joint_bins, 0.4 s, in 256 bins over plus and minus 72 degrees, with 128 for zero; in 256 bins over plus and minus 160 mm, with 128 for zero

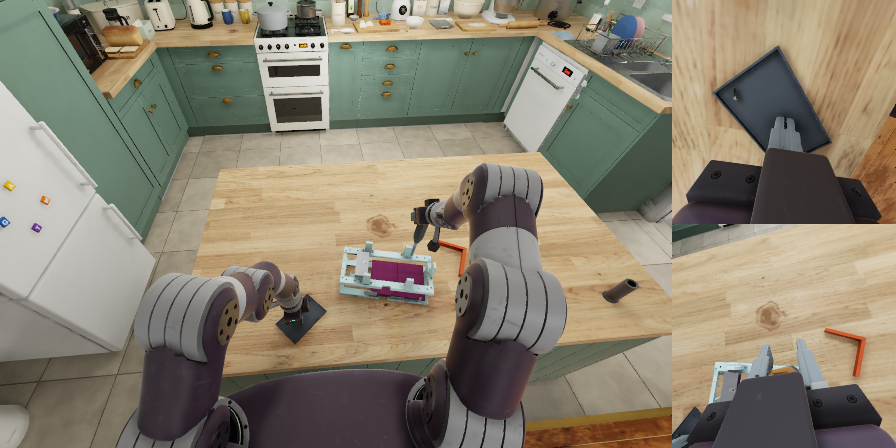R joints 19 35 35 79 -60 -15 45, 603 -328 266, 64 0 -77, -2 -100 -2, 35. L joints -15 49 82 25 9 23 -83, 404 84 16, -1 -6 -100, -100 -1 1, 2. Torso joints 837. Base. Camera 19 -7 949, 64 -6 -76, -9 -100 0

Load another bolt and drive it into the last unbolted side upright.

128 128 128 128 128 128 128 70 128 128 128 128 128 128 128 0 128 128 128 128
